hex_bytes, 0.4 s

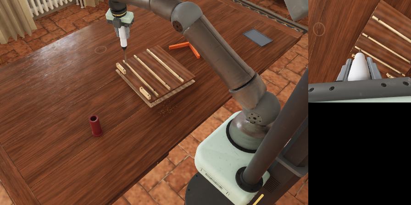R -145 736 1011, 3 99 11, 95 0 -30, 34. Base. Camera 963, 0 77 63, 100 0 0

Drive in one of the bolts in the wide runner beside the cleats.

80080281D800800800C73800800800
